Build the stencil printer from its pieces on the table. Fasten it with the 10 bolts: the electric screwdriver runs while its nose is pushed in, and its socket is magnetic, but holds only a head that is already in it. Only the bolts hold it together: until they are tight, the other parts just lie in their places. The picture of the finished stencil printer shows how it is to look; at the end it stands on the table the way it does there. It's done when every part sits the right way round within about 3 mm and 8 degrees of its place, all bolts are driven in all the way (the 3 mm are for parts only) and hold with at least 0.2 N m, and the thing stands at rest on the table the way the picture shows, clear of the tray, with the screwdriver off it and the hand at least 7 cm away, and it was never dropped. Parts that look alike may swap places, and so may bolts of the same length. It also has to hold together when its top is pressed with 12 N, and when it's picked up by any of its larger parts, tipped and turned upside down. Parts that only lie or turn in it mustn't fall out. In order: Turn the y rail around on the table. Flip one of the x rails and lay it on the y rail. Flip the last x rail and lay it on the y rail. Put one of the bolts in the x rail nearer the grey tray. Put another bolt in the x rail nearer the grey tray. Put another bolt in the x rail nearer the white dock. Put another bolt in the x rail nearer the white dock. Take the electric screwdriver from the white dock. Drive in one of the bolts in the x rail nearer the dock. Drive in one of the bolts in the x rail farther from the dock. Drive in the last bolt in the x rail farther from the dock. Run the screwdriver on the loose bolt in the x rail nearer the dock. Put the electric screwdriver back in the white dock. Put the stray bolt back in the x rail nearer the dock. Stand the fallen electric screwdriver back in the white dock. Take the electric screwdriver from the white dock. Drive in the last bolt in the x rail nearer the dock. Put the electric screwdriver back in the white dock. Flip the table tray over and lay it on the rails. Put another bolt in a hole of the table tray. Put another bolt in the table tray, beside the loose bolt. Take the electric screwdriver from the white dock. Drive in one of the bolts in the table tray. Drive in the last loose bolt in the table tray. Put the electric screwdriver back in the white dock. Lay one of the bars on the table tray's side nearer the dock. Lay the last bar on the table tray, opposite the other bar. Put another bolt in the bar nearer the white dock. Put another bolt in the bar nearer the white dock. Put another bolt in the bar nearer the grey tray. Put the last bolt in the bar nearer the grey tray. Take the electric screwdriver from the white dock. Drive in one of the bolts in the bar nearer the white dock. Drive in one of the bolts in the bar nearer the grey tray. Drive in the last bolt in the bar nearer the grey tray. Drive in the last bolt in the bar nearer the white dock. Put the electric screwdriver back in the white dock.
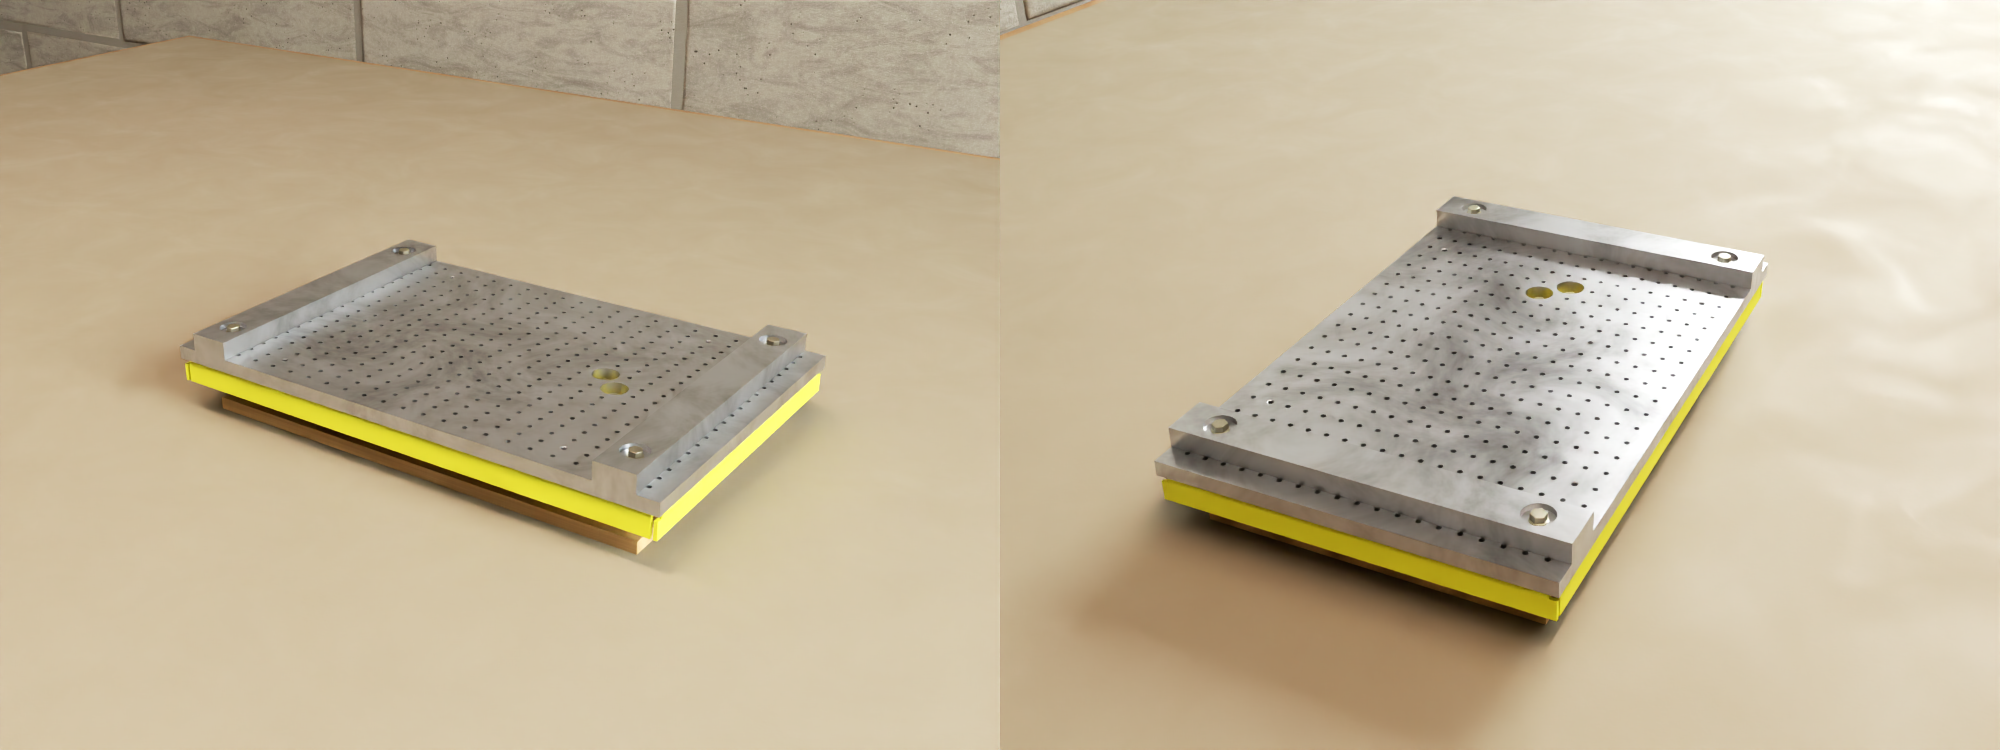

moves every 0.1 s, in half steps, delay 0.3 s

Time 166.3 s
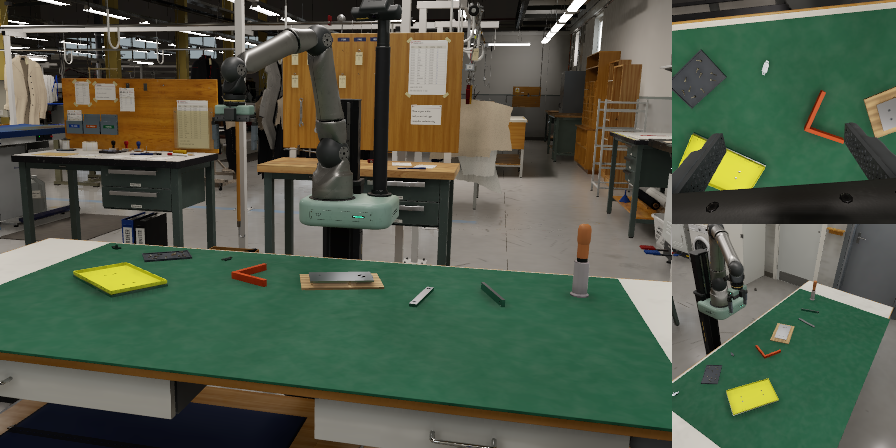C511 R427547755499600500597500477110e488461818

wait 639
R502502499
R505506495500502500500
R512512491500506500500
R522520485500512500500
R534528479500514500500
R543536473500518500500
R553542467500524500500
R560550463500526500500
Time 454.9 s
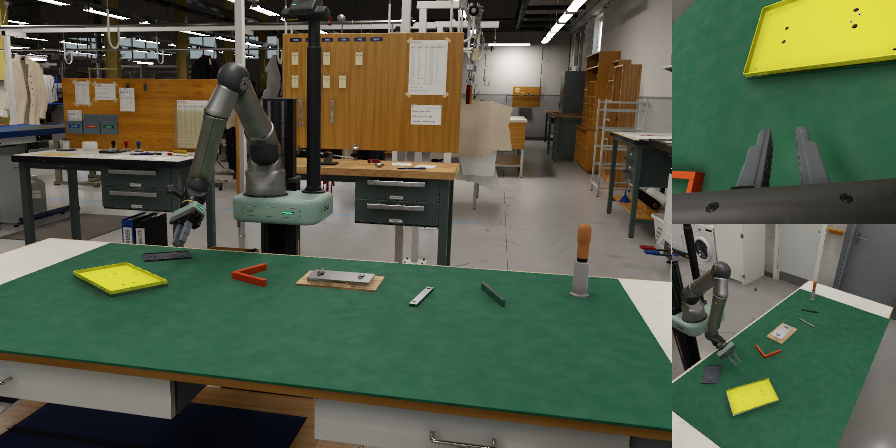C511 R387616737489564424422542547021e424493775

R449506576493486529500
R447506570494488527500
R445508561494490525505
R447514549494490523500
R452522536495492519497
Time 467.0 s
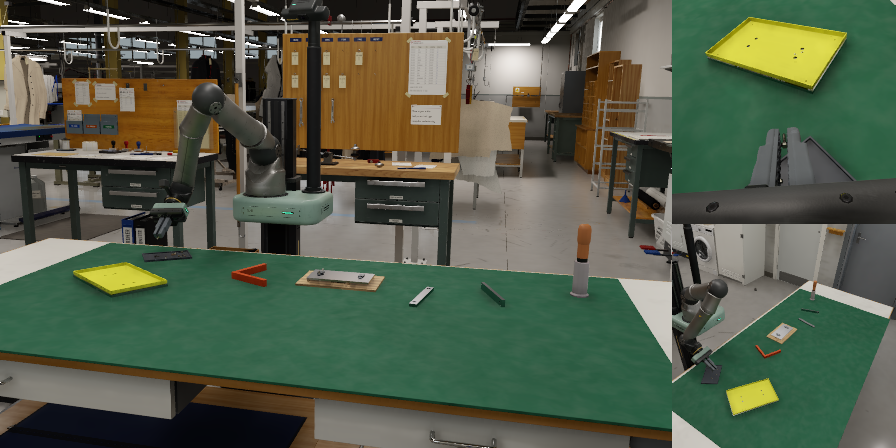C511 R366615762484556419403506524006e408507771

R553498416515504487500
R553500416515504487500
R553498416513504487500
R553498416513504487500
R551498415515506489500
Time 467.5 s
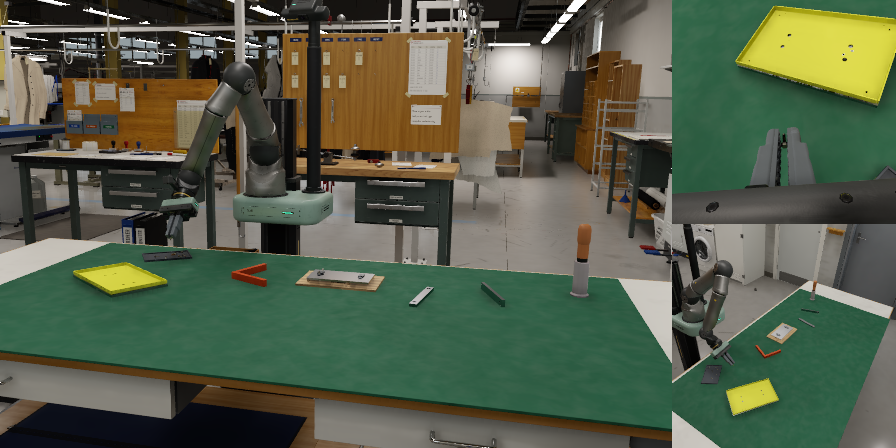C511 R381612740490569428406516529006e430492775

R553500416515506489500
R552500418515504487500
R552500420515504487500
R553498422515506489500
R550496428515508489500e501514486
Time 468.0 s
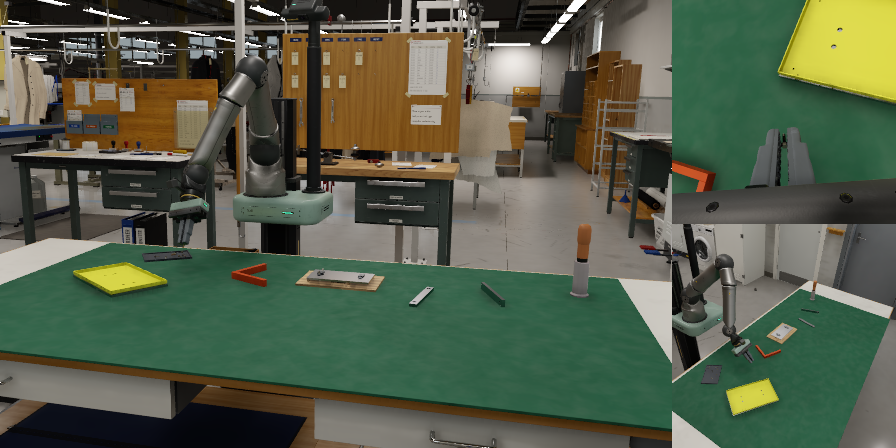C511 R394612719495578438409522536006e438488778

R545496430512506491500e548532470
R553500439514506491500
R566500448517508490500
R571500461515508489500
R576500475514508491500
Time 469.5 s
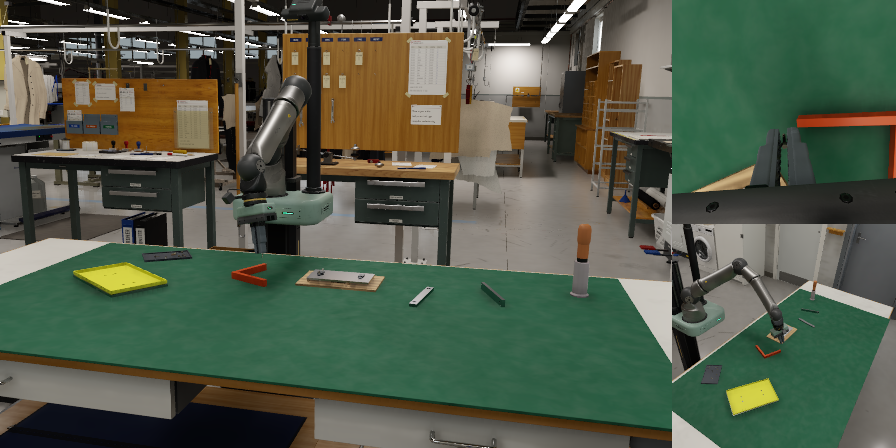C511 R456611691513597480426523564006e474504773

R596502519518506494500
R594500518518506494500
R597500517518508494500
R597502517518508494500
R592506511518506494500
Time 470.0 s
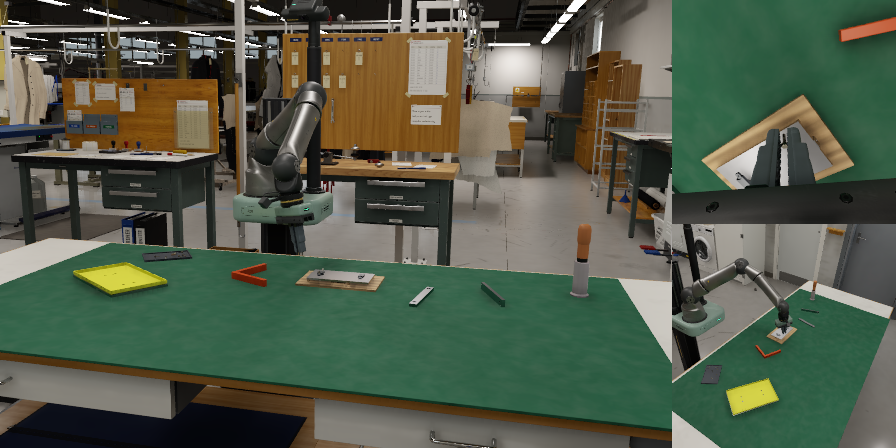C511 R483611696518598496432516572006e485508776

R585510508518506494500
R574520501515506495500
R563526494511506496500
R549532493509504496500
R533532491507502497500
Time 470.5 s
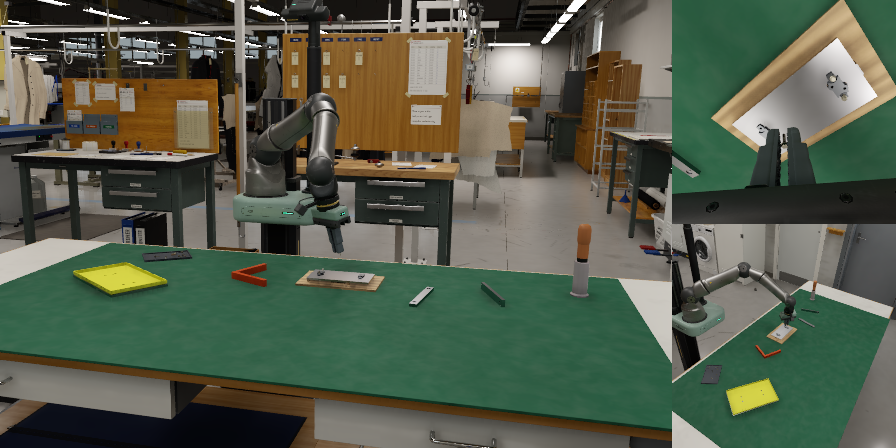C511 R509612700523597511438506578006e492517775

R516530492504502499500
R507528496
R502522499
R502516500
hold
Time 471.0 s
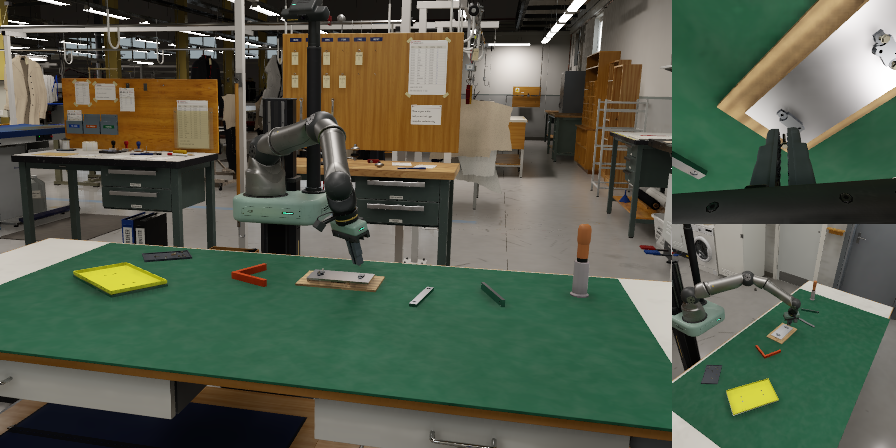C511 R521621698525595519441500580006e493531770

hold
hold
hold
hold
hold
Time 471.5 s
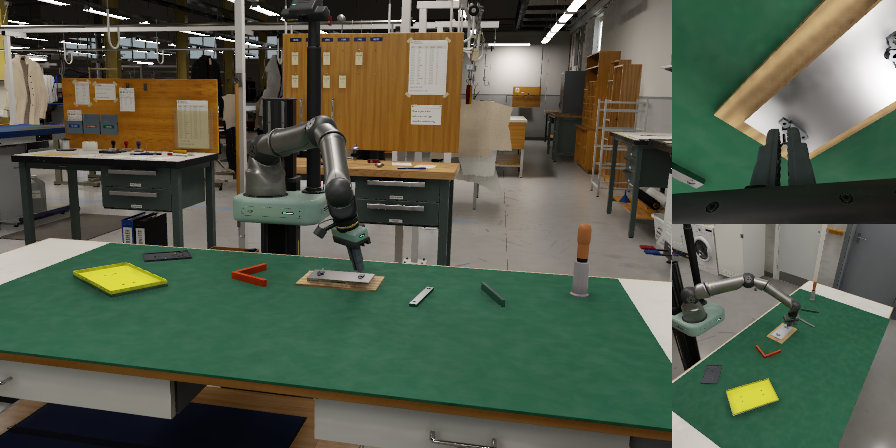C511 R521624698525595519441500581006e493533770

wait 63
R500504500
R498508500
R498512500499502504500
R500512502
R500512502499500504500
R498510500
R502506500
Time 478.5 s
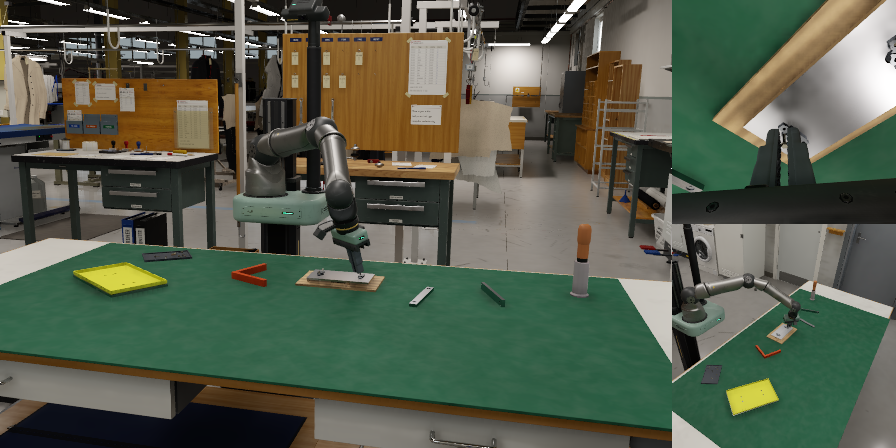C511 R521626698525595518441500581006e493534770

R502504500
R502504500
hold
R500502500
hold
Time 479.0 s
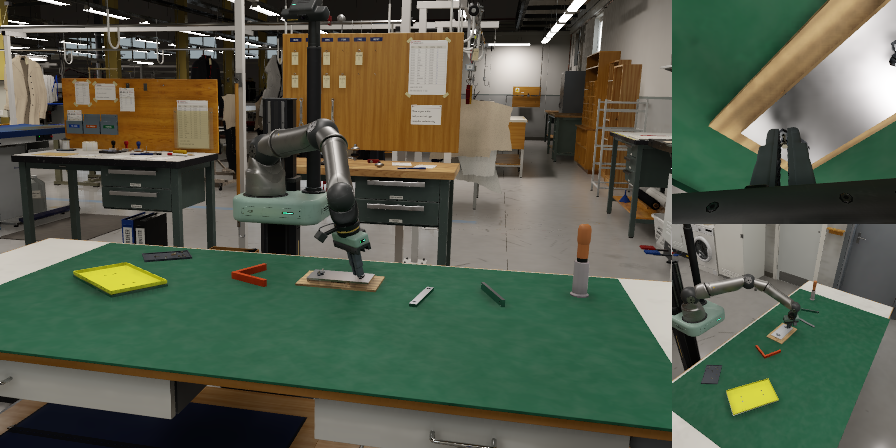C511 R521628699523596518441499581006e494535770

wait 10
R500502500
R500504500
R500506500
hold
R500502500
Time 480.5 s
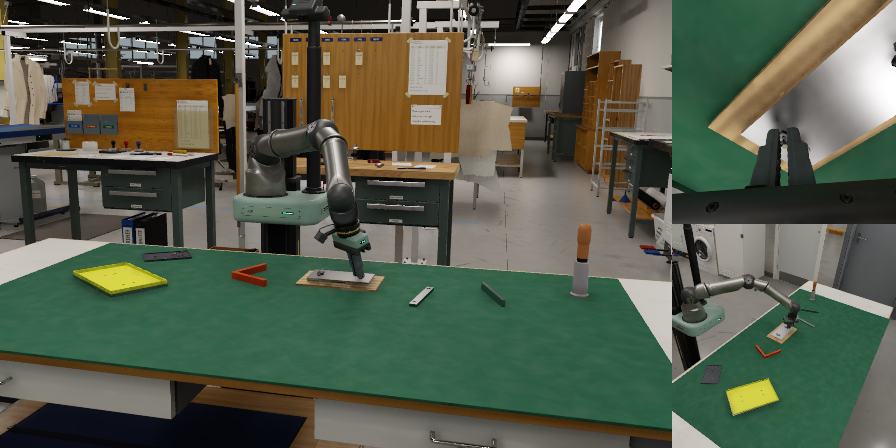C511 R521629699523596518441499581006e494536770

R500502500
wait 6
R500502500500500500514
R500502500500500500505
hold
R500490500
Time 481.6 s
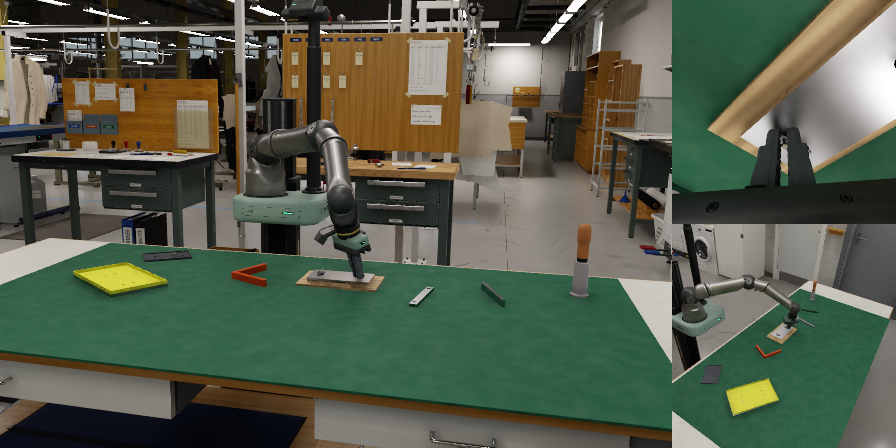C511 R521629698523596518441499581006e494536769

R500474500
R500466500
R500468500
R500480500
R500490500
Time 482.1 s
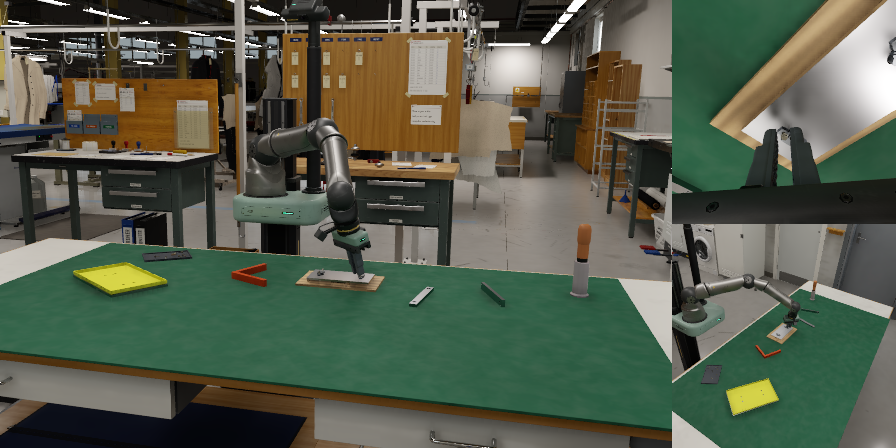C511 R521626699523596518441499581011e494535770

hold
hold
hold
hold
hold
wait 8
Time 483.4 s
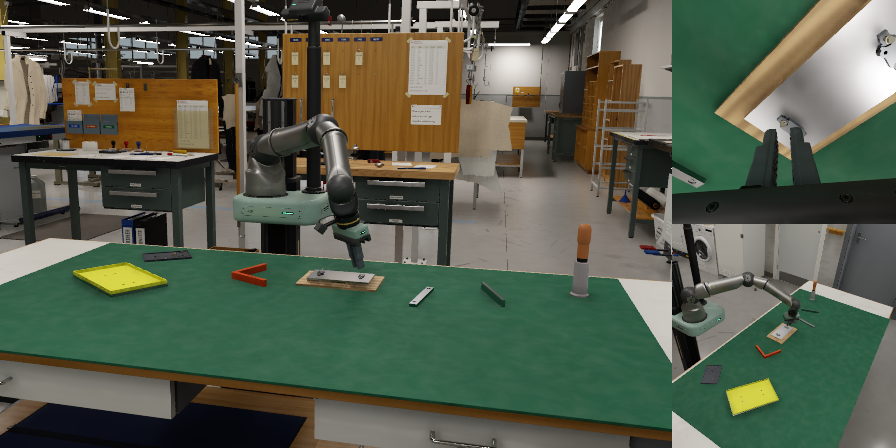C511 R521622699523596518441499581011e494532771

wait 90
R500494500
R500488500
R500484500
R500484500
R500484498
R500486498
R500492500
hold
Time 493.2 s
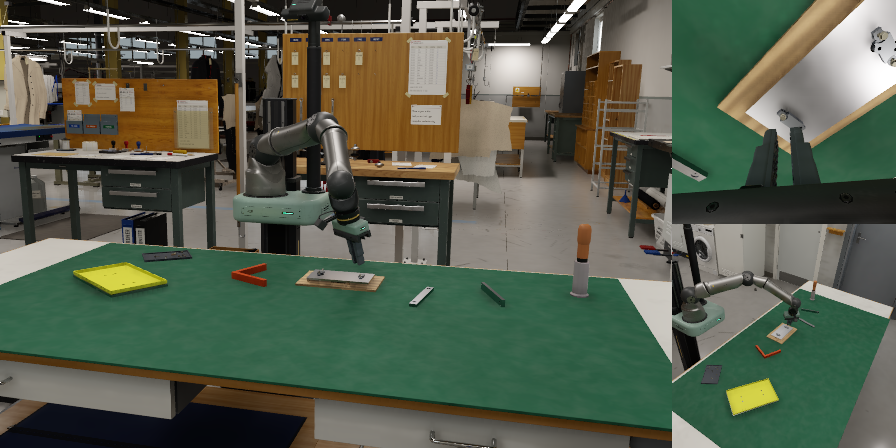C511 R521619699523596518441499581011e494530771

R500500500
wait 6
R500500498
R503500497499498496500
R504500493496494493500
R504498491492492490500
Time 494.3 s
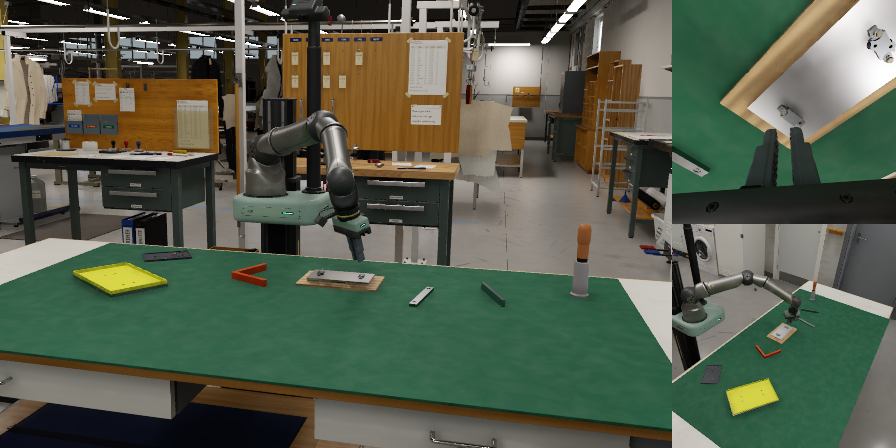C511 R521617698523596518441499581011e494529771

R505498489491490488500
R504498484489488487500
R507496481485488486500
R507494481483486484500
R507492479480484481500e477478494
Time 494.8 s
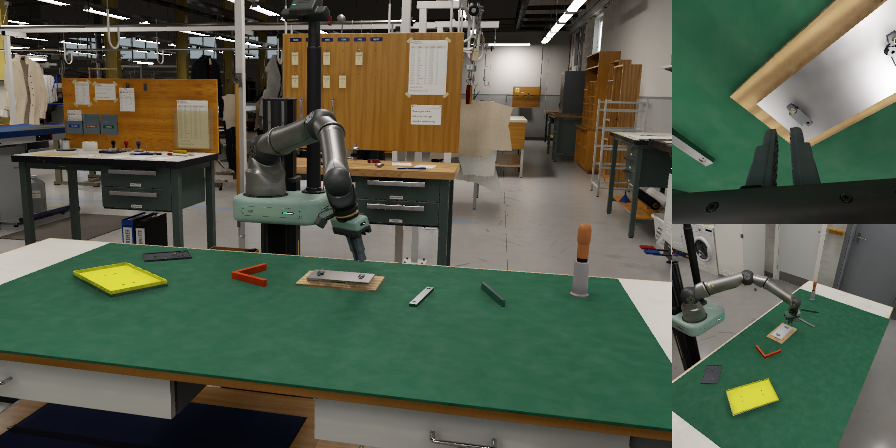C511 R522617696529594515437508577011e492528771

R506492475475484482500
R506490473473484483500
R506486473471484483500
R503484470469482484500e470472495
R501482469464482487500
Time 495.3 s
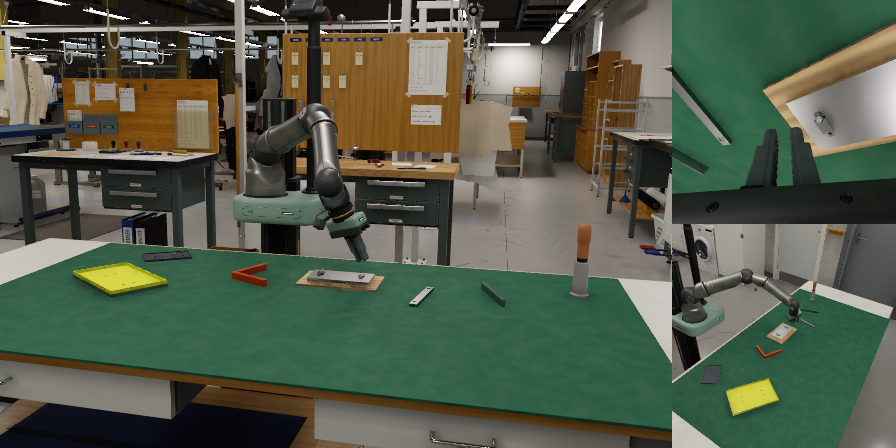C511 R524615690543590503430531564011e487523770

R499480469463484491500
R497478470461484493500e469470501
R492476471460484497500
R488474473458486503500e465468502
R489472477457486506500
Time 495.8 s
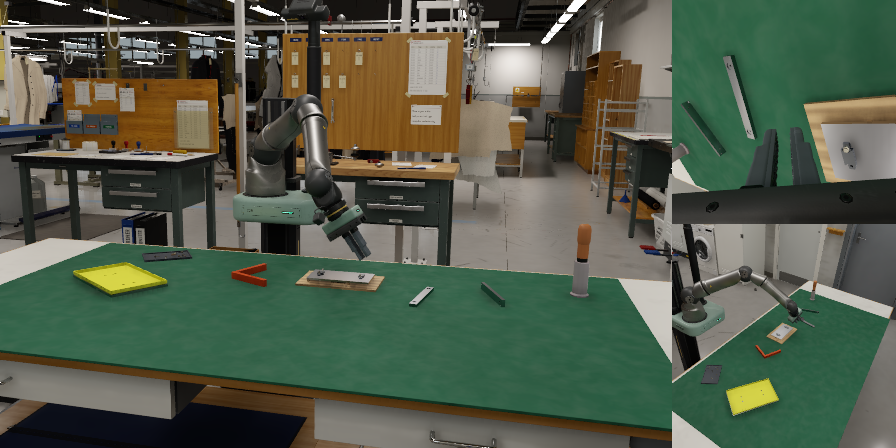C511 R525611682555582484427557537011e481516769

R482474481458486511500
R479474485459486517500e466466506
R478474489460488521500
R473474492463488524500e465468510
R470476495468490530500e467470511
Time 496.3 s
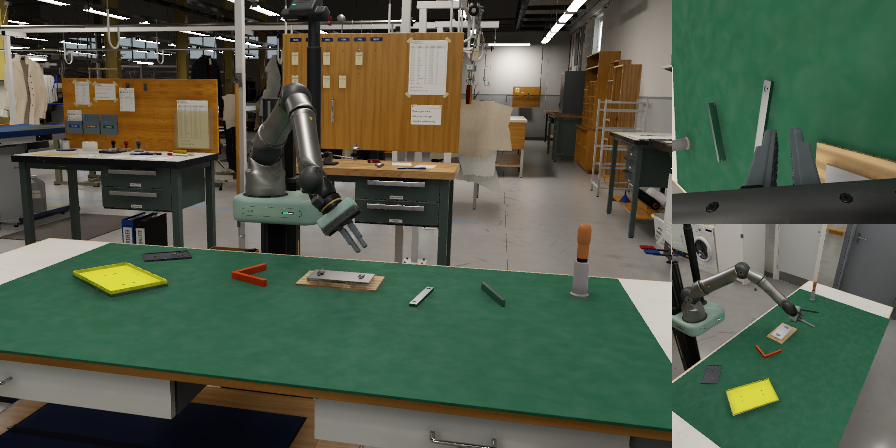C511 R522604675557572461422562502011e472508769

R463478493471496534500
R455482489477504536500e475478511
R442492484488518534500e483488504
R435506481499534529500e495502497
R438520483512544517500e504514491
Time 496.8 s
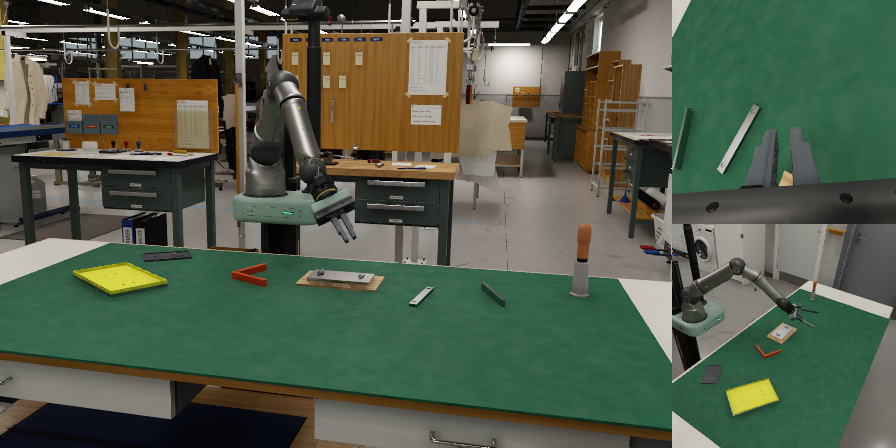C511 R513597673543569441410536477011e462499772

R449532490519548507500e511524486
R457536500523550499500e518528486
R469540509526548494500e520530484
R483540519527546492500e520530484
R496542528529542490500e522532487
